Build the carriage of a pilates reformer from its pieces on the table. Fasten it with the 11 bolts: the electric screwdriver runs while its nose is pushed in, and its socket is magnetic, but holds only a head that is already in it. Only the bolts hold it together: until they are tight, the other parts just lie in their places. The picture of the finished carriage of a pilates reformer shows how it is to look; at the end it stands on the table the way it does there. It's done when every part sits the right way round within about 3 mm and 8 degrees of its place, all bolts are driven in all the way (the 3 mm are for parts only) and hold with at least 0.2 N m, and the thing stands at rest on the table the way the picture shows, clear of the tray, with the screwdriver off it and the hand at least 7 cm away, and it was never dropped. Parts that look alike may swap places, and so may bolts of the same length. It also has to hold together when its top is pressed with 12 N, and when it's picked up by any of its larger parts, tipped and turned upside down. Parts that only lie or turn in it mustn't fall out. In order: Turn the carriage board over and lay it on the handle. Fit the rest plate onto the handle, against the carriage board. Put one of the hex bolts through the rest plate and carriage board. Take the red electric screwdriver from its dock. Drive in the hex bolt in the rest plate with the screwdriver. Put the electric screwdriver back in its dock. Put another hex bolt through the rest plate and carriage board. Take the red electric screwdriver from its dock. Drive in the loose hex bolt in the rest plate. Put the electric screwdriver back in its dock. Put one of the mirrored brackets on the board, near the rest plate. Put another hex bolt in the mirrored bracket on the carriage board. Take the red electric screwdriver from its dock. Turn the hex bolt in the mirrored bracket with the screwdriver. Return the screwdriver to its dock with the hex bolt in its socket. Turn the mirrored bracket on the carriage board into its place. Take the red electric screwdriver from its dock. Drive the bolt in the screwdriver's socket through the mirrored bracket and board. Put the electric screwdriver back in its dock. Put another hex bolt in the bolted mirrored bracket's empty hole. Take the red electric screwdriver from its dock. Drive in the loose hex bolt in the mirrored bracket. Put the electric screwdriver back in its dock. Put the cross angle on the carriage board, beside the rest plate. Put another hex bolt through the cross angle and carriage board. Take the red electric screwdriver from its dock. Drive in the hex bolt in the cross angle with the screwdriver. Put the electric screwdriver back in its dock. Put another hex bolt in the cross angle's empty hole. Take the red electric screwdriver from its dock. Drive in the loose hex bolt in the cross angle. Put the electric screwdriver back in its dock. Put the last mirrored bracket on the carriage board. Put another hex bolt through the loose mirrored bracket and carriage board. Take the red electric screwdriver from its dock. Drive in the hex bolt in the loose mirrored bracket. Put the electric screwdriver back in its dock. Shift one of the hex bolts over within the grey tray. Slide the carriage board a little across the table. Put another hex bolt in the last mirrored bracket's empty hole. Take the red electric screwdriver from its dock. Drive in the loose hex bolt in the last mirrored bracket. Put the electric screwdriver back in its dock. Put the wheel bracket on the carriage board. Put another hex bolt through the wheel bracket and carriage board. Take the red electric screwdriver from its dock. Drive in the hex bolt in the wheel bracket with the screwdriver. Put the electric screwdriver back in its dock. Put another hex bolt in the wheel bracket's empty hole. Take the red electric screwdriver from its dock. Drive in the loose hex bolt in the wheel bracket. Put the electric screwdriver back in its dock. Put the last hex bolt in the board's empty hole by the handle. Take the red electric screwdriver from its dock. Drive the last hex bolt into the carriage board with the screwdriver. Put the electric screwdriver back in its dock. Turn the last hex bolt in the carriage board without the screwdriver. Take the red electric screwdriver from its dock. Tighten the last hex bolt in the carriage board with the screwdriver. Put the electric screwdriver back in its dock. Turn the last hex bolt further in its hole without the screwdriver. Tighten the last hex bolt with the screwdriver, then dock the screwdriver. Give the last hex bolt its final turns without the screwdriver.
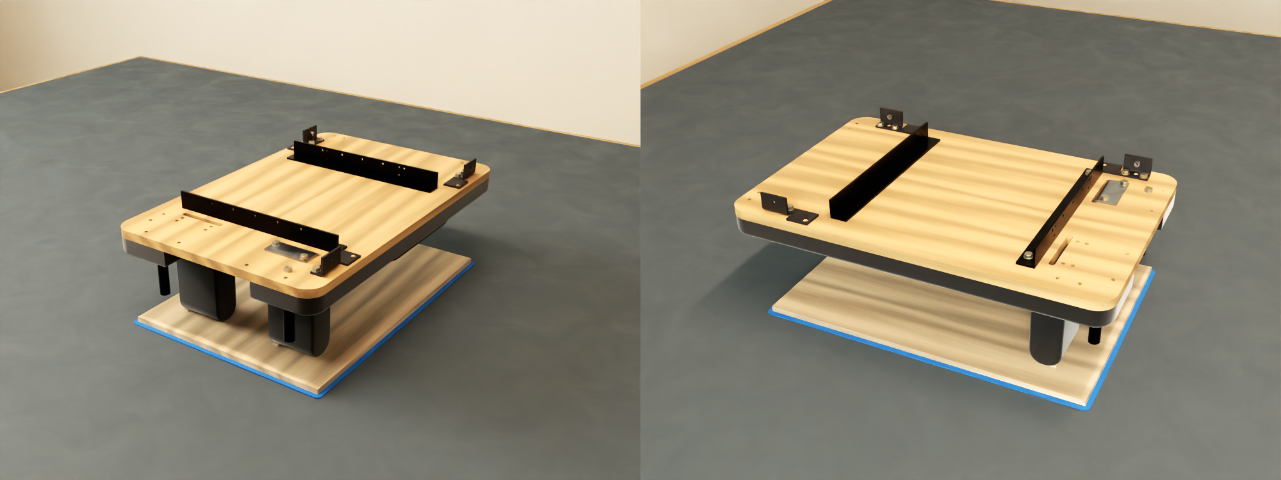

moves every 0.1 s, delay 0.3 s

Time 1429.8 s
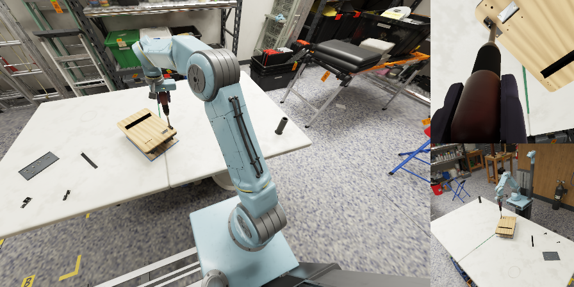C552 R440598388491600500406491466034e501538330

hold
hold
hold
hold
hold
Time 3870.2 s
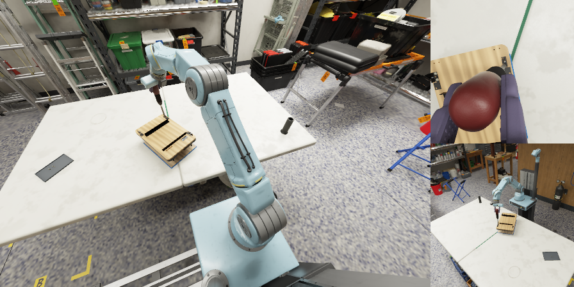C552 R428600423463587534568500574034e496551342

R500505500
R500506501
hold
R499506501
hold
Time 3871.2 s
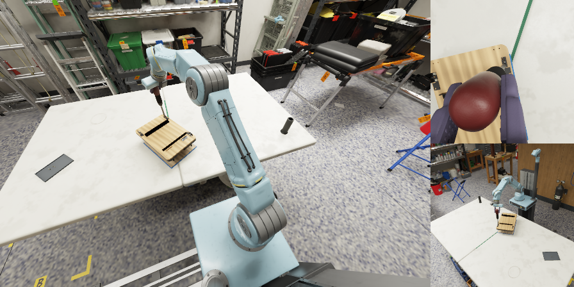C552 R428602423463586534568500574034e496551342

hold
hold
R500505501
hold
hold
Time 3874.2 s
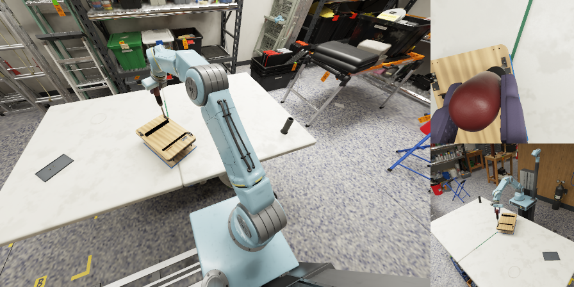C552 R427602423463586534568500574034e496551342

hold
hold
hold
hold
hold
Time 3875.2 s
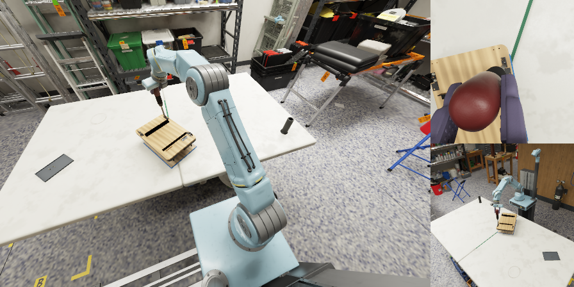C552 R428603423463586534567500574034e496551342

hold
hold
hold
hold
hold
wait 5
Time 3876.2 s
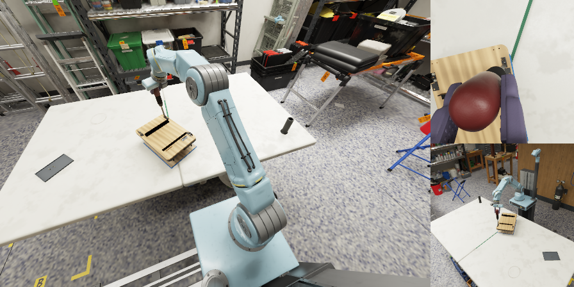C552 R428603423463586534568500574034e496551342

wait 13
R499504500
R500502501
R500500501
R500500501
R500500500
R499500500500498499500
R499499501500497499500
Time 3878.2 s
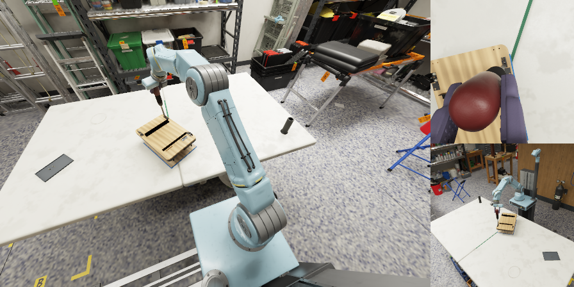C552 R428602423463586534568500574034e496551342

R500498501500497500500
R500498500500497500500
R500497499
hold
R501496499
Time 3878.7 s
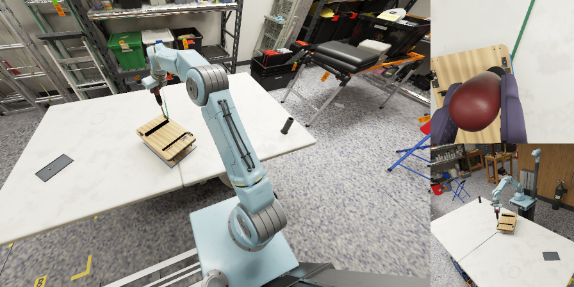C552 R427601423462587532564500576034e496551343

R501497500
hold
hold
hold
hold
hold
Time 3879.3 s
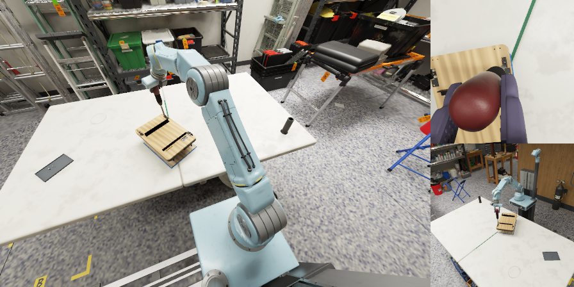C552 R427601423462587532564500577034e496551343

hold
hold
hold
hold
hold
hold
hold
hold
hold
hold
hold
hold
hold
hold
hold
hold
hold
hold
hold
hold
hold
hold
hold
hold
hold
hold
hold
hold
hold
hold
hold
hold
hold
hold
hold
R500496500
R500495500
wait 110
R501499499
R501500499
R501500500
R501500500
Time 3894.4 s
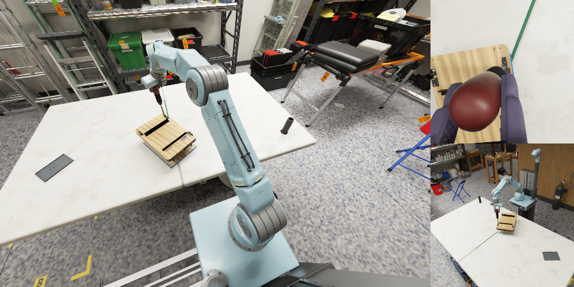C552 R427600423462587532564500577034e496552343

R500500500500498500500
R500499500500496500500
R500499500500496500500
R500498500500496500500
R500498500500499500500
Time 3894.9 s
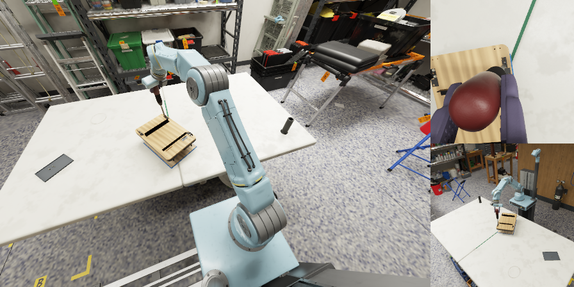C552 R427601423462587532563500578034e497552343

R501498499500503500500
R501498499501502500500
R500498500501499500500
R501499501500498500500
hold
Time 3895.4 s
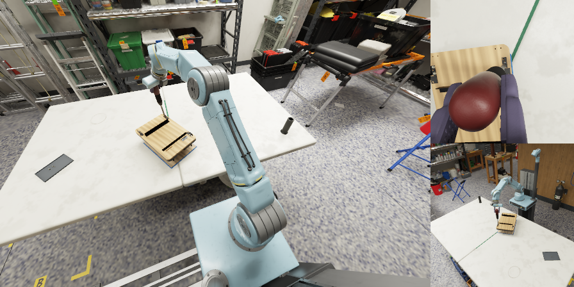C552 R427601424461587530561500579034e497552344

hold
R500498500
hold
hold
hold
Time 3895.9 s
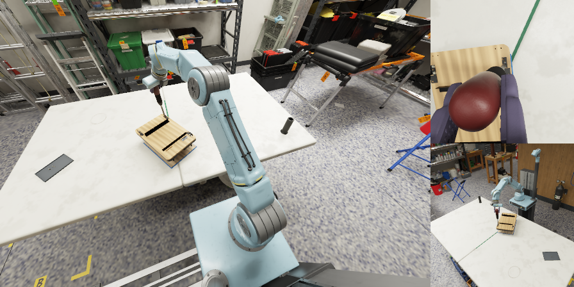C552 R427601424460587530559500580034e497552344

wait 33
R501499499
R500500499
R499499498
hold
R499499498
hold
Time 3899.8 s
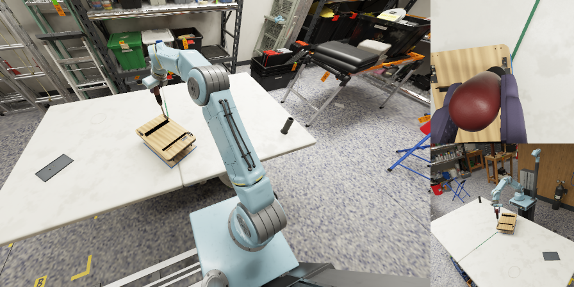C552 R427601424460587530560500580034e497552344

hold
R500498499
R500497499
R500496499
R501496499
R501496499
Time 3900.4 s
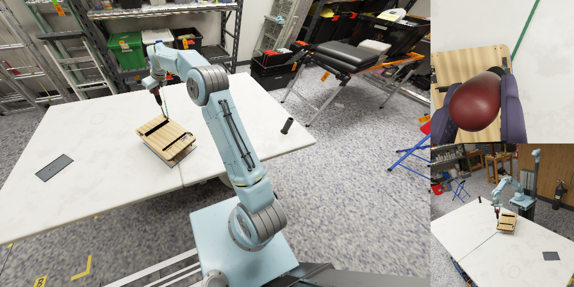C552 R427601423461587531560498580034e497552343

hold
hold
hold
hold
hold
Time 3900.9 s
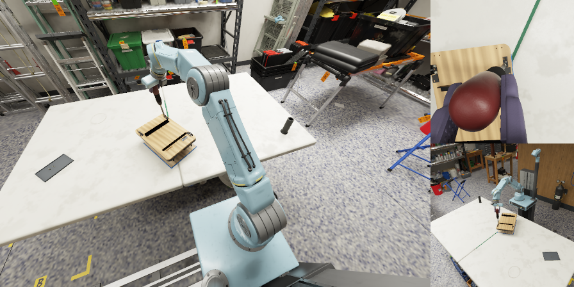C552 R427600423460587530559499580034e497552343

hold
R500499500
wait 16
R500496500
R500493500
R500491500
R500491500
R500493500
hold
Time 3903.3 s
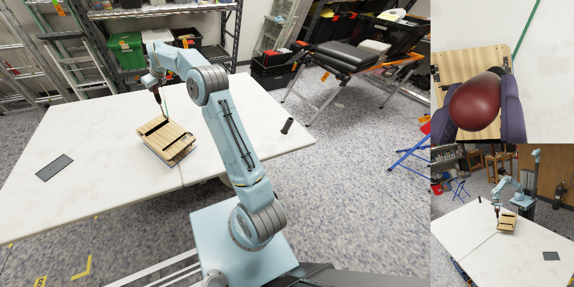C552 R427598423460587530559499580034e497552343

hold
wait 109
R500498499
R501491499
R504485499500499500500
R513483498501495497500
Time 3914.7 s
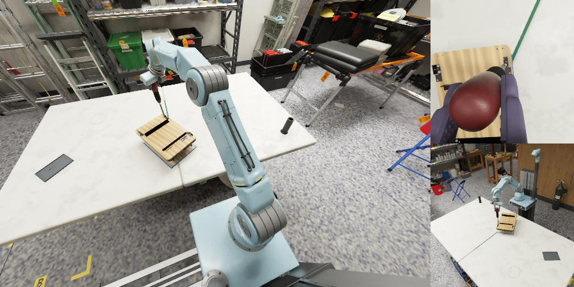C552 R427596423460587530560499580034e496552343

R525485497502489494500
R539491496503484491500e526485498
R549496494503480488500
R556498494503477487500
R557498494503475487500
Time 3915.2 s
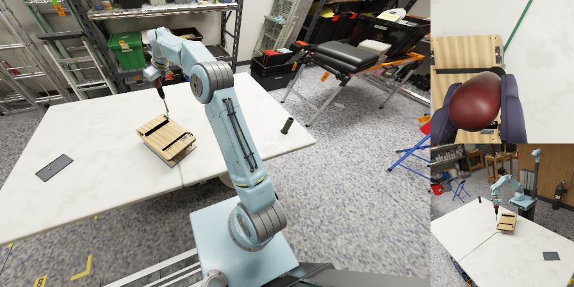C552 R434589422463589528549493587034e500549342

R558500496502475487500
R557501496501475488500
R556501498501475489500
R556500499500475489500e528495500
R555500498499474489500
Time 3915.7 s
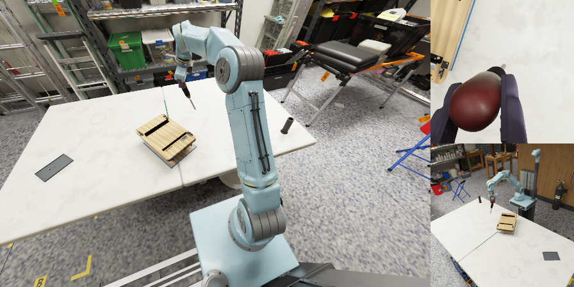C552 R464589419475595519504481598034e516539339

R554500496499474489500
R552500495498474490500
R552500496497473491500
R554501496497474491500
R556500494497474491500
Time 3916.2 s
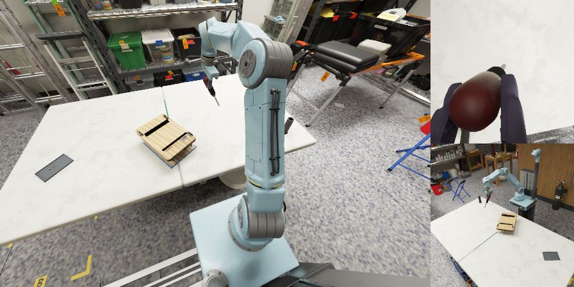C552 R494590417487599510454485588034e531536337

R554499493496474492500
R554499494494473493500e521501499
R555497496494474493500
R556497498494474494500
R554497498493474494500
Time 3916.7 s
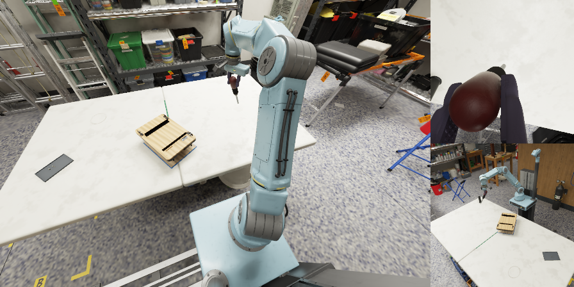C552 R524590414500600500417500555034e541535335

R554498497492474494500
R555498497492474495500
R556499498492474496500
R555499498491474496500
R555499496490475496500e519510506
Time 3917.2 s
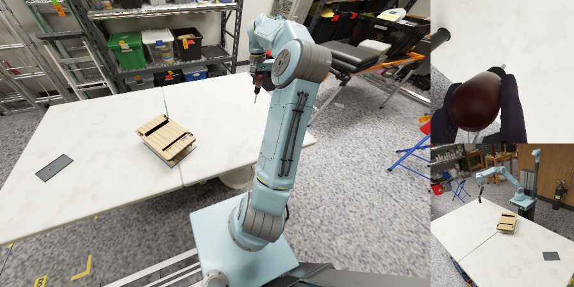C552 R554589412513599489401514507034e551537336

R556499494489475497500
R557500493488475498500
R556499494488475498500
R555498494488476499500
R549499495488478499500
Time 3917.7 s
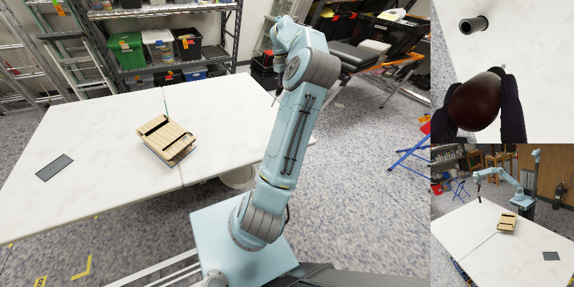C552 R585589410526595480411515458034e561542339

R542500496489481499500
R530502497492486500500
R520504498495491500500
R511506499497495500500
R503506500499498500500
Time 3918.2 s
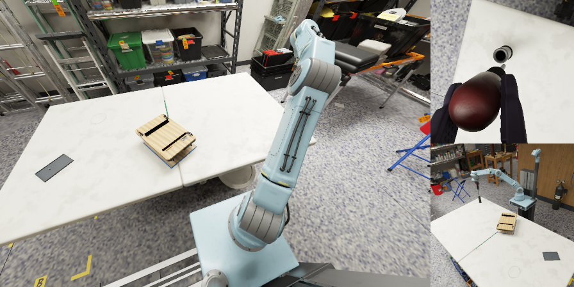C552 R611589406536589472435503424034e568549343

R500504500
R500502500
hold
R500500500
hold
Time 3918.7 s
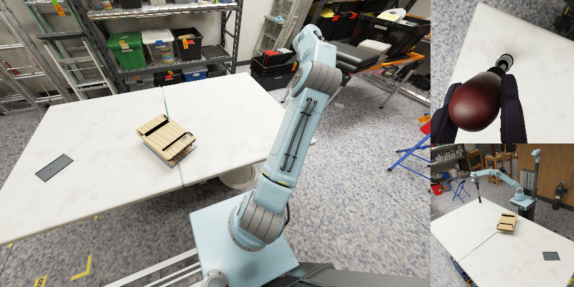C552 R616592406538588471440500420034e571551344

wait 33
R500504501
R500511502
R500521502
R500529501e509503498
R500535499
R500537498
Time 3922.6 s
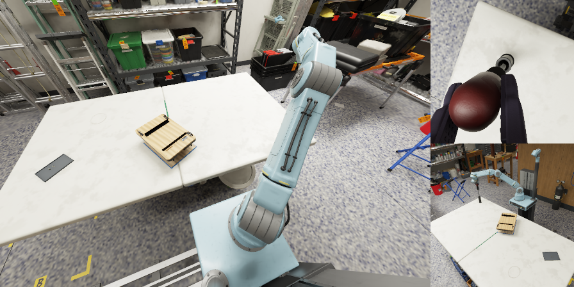C552 R616595407538588471440500420034e571552344

R499534499
R499528499
R499521500
R499515501
R500508501
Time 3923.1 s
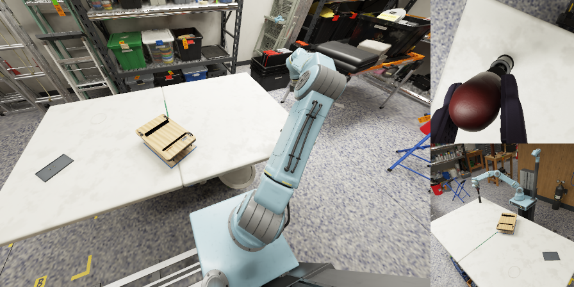C552 R616614406538588471440500420034e576554344

hold
hold
hold
hold
hold
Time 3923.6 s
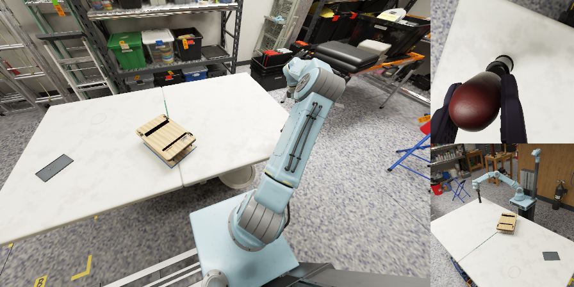C552 R616621407538588471440500420034e577556345

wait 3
R500502500
R500504500
R500504500
R500503501
R501503501
hold
R500500500
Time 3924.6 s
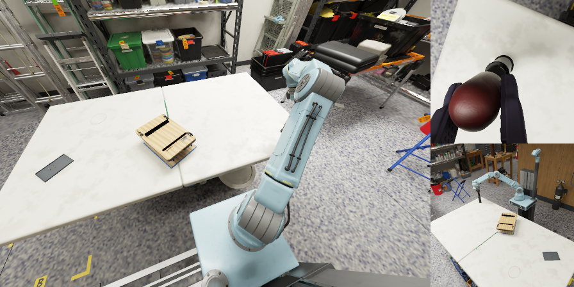C552 R616623407538588471440500420034e577557345

R499500500
R499501501
R500501500e503502499
R500501500
hold
